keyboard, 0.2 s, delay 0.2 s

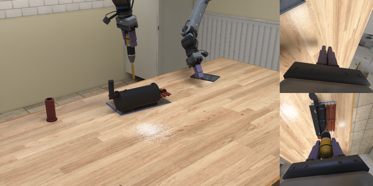R -43 346 1440, 17 98 13, -60 0 80, 36. L 320 586 1665, 24 75 -62, 23 -67 -71, 8. Base. Camera 647, 0 38 93, 100 1 0

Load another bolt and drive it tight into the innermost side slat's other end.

R> a21 f23 s3 k1 q1 j1 x36 L> d4 r1 w14 q10 j7
